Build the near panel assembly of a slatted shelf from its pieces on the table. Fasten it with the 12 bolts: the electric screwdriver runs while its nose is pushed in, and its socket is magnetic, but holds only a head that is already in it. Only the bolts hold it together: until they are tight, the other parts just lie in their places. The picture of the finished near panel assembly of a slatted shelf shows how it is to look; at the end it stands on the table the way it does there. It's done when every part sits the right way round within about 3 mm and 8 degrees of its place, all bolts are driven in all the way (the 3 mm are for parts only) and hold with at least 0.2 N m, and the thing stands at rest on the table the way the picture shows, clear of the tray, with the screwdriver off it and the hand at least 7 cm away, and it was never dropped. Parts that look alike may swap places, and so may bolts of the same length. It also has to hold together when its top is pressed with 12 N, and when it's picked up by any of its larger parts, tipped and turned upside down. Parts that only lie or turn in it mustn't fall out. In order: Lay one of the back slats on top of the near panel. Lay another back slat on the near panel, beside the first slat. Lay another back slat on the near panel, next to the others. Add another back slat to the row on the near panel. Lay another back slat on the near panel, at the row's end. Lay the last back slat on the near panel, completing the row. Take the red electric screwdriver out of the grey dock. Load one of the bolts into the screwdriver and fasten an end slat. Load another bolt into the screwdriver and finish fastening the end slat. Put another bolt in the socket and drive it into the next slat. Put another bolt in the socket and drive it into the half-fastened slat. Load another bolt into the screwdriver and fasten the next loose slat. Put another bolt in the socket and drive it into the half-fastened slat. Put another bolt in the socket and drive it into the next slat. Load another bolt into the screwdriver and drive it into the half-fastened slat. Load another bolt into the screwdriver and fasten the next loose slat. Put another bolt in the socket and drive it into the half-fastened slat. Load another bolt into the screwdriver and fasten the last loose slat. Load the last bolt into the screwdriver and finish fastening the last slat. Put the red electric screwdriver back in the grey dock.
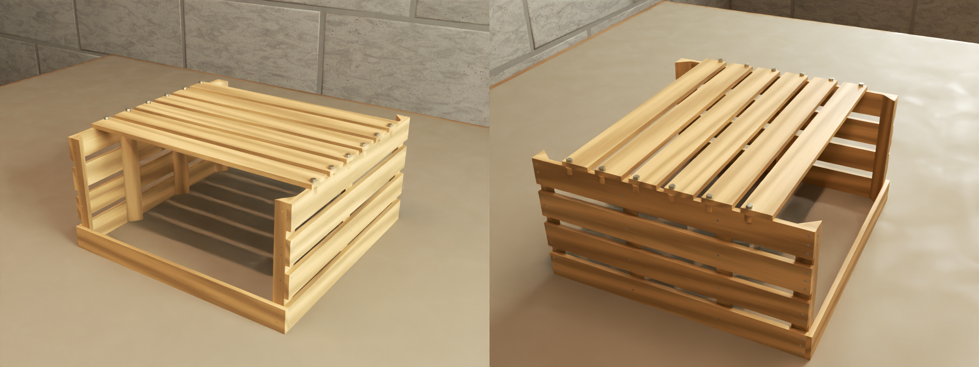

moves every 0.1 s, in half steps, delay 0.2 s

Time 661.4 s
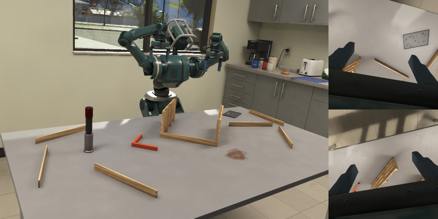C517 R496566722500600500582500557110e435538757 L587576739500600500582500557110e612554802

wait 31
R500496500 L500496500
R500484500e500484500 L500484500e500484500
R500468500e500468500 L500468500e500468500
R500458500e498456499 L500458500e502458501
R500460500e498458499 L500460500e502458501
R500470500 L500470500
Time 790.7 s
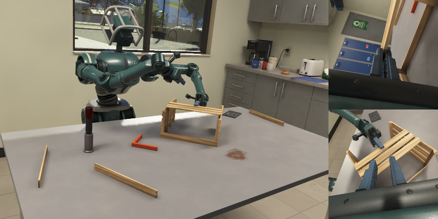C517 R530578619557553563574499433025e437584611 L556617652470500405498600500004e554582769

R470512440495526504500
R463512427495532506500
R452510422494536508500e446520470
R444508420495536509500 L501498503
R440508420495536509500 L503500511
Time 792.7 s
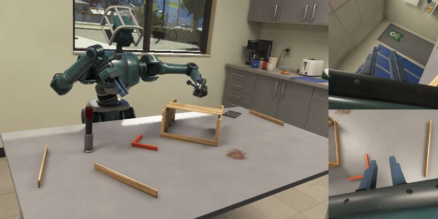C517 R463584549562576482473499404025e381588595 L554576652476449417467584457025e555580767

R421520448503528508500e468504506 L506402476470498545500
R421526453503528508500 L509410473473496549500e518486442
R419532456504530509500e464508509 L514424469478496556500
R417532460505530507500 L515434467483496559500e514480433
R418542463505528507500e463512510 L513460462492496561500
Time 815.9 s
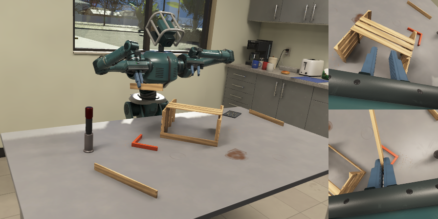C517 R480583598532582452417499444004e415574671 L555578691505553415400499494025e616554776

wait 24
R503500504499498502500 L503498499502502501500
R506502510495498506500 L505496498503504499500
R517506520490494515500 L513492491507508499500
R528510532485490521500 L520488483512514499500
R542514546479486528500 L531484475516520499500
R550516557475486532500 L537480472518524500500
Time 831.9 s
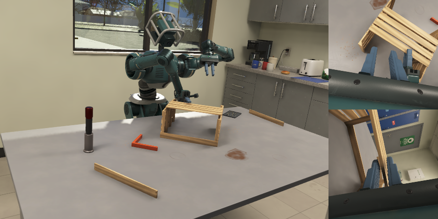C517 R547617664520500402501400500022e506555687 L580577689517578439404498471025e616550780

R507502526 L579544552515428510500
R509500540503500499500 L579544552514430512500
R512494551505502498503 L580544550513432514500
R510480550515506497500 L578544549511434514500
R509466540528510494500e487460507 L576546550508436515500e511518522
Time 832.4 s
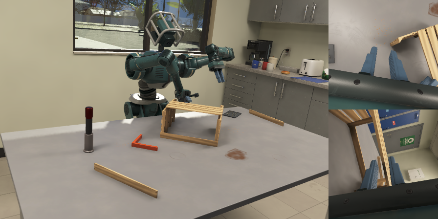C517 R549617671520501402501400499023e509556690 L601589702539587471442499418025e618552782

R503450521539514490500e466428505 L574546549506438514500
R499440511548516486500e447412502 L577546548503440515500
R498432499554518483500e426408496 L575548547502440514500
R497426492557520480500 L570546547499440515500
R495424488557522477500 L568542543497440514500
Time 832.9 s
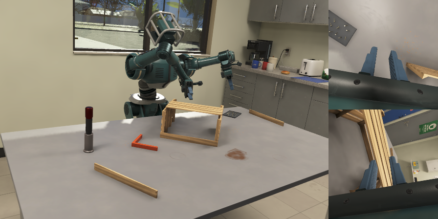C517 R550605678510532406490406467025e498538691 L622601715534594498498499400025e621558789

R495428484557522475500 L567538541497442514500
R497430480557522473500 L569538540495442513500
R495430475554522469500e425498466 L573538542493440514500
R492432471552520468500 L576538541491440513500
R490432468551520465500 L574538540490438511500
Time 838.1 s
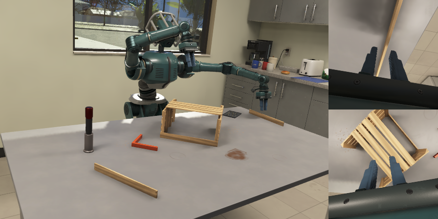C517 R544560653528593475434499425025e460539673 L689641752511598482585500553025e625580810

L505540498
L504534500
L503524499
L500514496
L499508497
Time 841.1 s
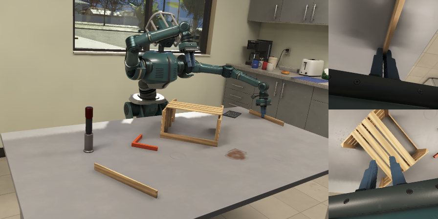C517 R544560653528593475434499425025e460539673 L691652752511598482585500553004e625584806

L498478499
L497464496501502498500
L494450490503508495500
L492444480505518489500e499470506
L485444463509530482500
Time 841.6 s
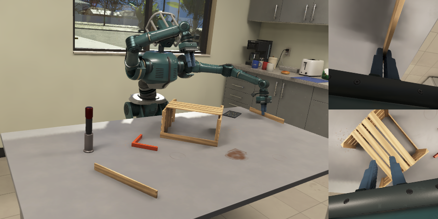C517 R544560653528593475434499425025e460539673 L690645751512598482586498550004e625581808

L474446446510540476500
L462450438508544471500
L457450435506546470500
L451452437505546469500
L449452438502546470500
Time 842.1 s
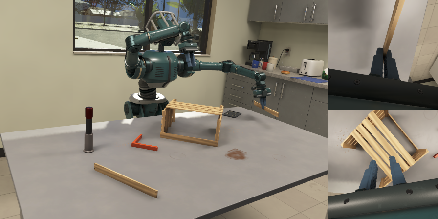C517 R544560653528593475434499425025e460538672 L682631738529594483595474516004e625575810

L444456438499544470500
L440458438496544473500e498488508
L436460441493542474500
L432462443491540473500
L426464447490540475500
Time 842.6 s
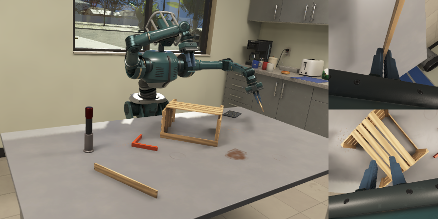C517 R544560653528593475434499425025e460538672 L666619721543584467583449480004e625572812

L423466449489538477500
L421468448489538478500e499494502
L421472448488538480500
L417472447483538480500
L412472444480540481500
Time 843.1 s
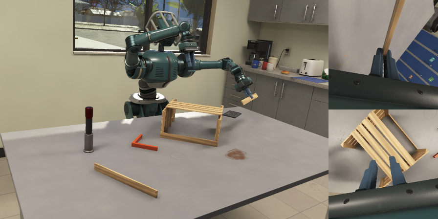C517 R544560653528593475434499425025e460538672 L646610707544569443558430460004e624572813

L409472445480540481500
L409474449481538484500e501498485
L410480452480536486500
L411486455480536487500
L406492459477538488500
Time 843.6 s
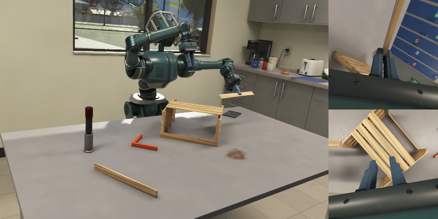C517 R544560653528593475434499425025e460539673 L621603693529551419530415458004e625572810

L401494465476540490500
L399496469475540492500
L395496469472542493500
L396502472471542494500
L396506474471542496500
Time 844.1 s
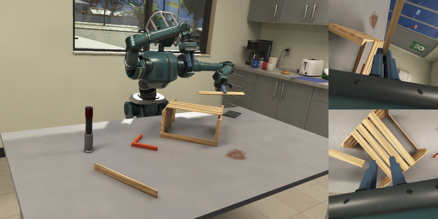C517 R544560653528593475434499425025e460539673 L595602684500529404508405471004e625579804

L396514474471542499500
L399522473472540502500
L417530473477534502500
L440538472481526502500
L464540473488516501500
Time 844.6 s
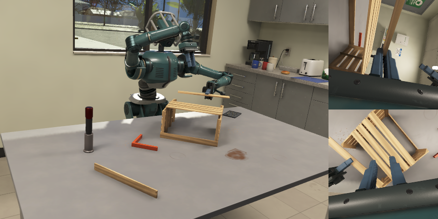C517 R544560653528593475434499425025e460539673 L569607676465505407501400494004e622601794

L483538476
L493528483
L498520490500500500500
L500512496
hold
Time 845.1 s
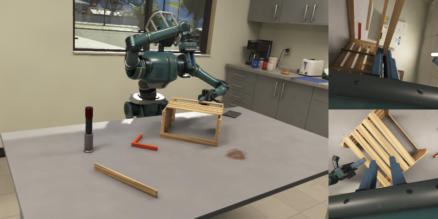C517 R544560653528593475434499425025e460539673 L564615671458500409501400499004e616613789

hold
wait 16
L501502498
L502506496
L503508495
L503506495
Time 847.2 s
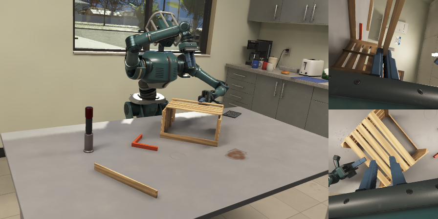C517 R544560653528593475434499425025e460539673 L564616670458500409501400499004e616614789

L500504496
L499504497
hold
L502502501
L502500501
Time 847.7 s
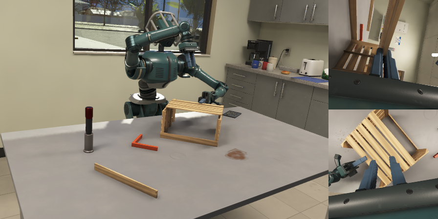C517 R544560653528593475434499425025e460539673 L564618669458500409501400499004e615615788

hold
hold
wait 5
L498500499
L498498499
hold
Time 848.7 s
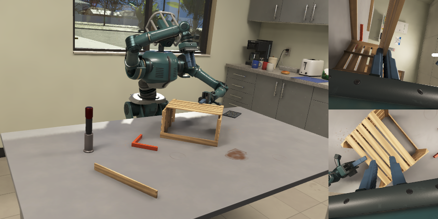C517 R544560653528593475434499425025e460539673 L564618669458500409501400499004e615615788

hold
L499500502
hold
hold
hold
hold
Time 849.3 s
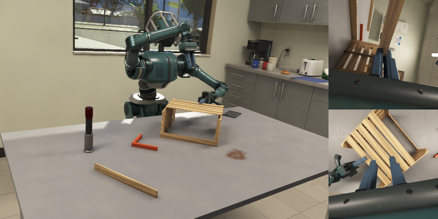C517 R544560653528593475434499425025e460539673 L564617670458500409501400499004e615615788

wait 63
R498502499
R497504496499502497500
R492510489497504496500 L500500500500500500518
R482518478496506495500
R473528466494510495500
R460538455493512492500
R453548447491514491500 L502500501
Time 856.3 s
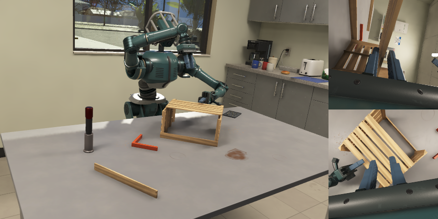C517 R540564648530591470431499428025e454541671 L564617670458500409501400499022e615615788

R448554440489516490500 L502500505
R448556440488514492500e437532492 L503500515
R450552443490514493500 L506500528
R457544453492514494500 L510498541
R466536460492512494500 L514496552
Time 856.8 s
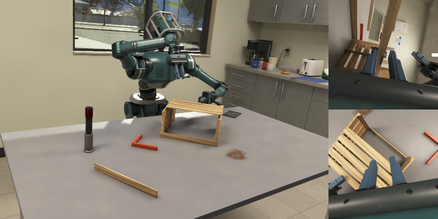C517 R527578633532585458422499438025e438550668 L564617673458500409501400499022e616615792

R479524471494508495500 L519482555500500500503
R486512484496504498500 L525466553
R492506494498502499500 L534448544
L541436534
L549434527
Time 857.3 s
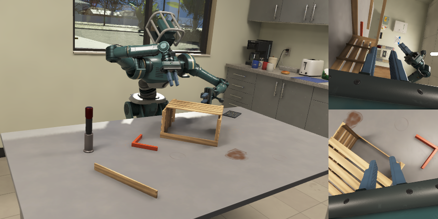C517 R521584627532582452418499443025e432555668 L571610686458500409501400499025e620608806

L556434522
L561436517
L561438513
L563440509
L568442508
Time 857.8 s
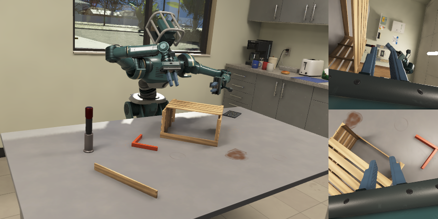C517 R521584627532582452417499444025e432555668 L585593692458501409501400499025e623591815

L574444504
L578448501
L581456499
L581470499
L572484499
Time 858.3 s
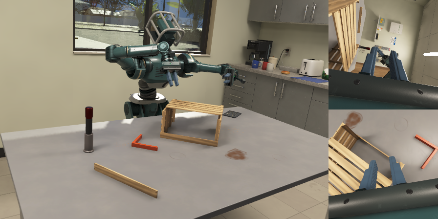C517 R521584627532582452417499443025e432555668 L605579693458501409501400499025e624583818

L562498498
L544506498
L525510499
L511506501
hold
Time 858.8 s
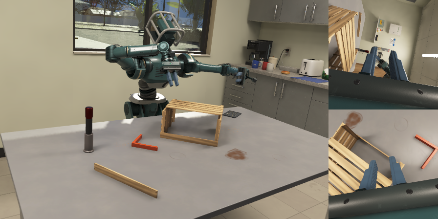C517 R522584627532582452418499443025e432555668 L620578693458501409501400499025e624583815

hold
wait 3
B500500497
B500500491
B500500483
B500500474
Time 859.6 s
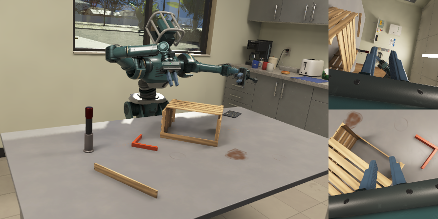C517 R521584626532582452417499444025e431555668 L620578693458501409501400499025e625583814

B500500466
B500500459
B500500452
B499499445
B499499439
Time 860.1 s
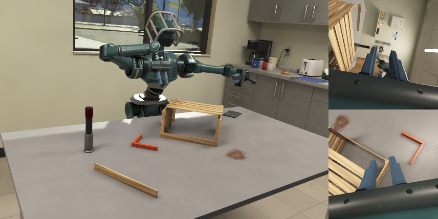C517 R502584624526582448411499454025e416555678 L608578678447501415501400499025e628583796

B500500433
B500500428
B500500425
B499500422
B499500419
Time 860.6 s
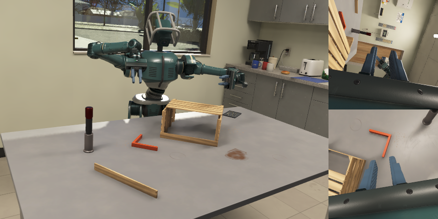C517 R463584627513582444403499477025e392555701 L580579653428501431500400499025e627583761

B500499417
B500499416
B500500416
B499500417
B499500419
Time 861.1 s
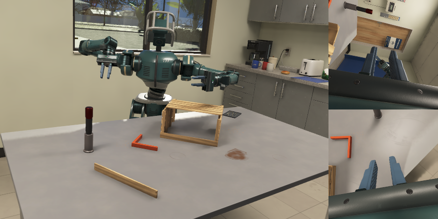C517 R418584643495582442400500508025e372555736 L536578633410501456500400498025e614583721

B499499421
B500500425
B500500429
B500500434
B500499439
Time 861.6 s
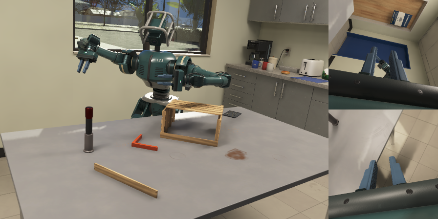C517 R381584672479581446407500537025e364555772 L491578627401501484499400499025e592583689

B500500445
B499500452
B499500460
B500500467
B500500475
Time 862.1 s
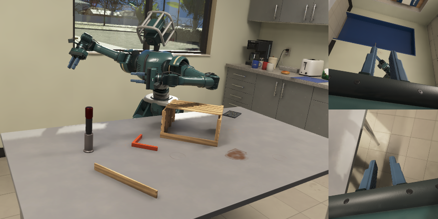C517 R360584697468582452417500555025e365555798 L459578631400501505499400499025e572583672

B500500483
B500500491
B502499497
B507498500
R498500499 B513496501
